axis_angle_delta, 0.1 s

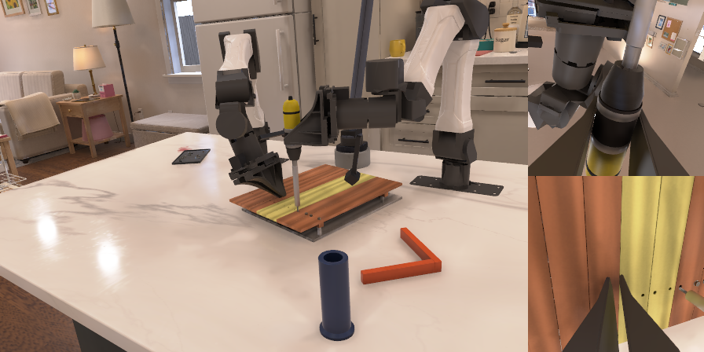R 378 22 55, 0 39 -92, 1 92 39, 8. L 421 92 192, 43 -90 1, 90 43 2, 32. Camera 1110 585 411, -73 -60 -32, -61 79 -10

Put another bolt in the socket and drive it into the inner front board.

right position: 0.0 0.0 0.0; gripper: 0.8
left position: 0.0 0.0 0.0; rotation: 0.08 0.47 0.88 0.1; gripper: 2.6
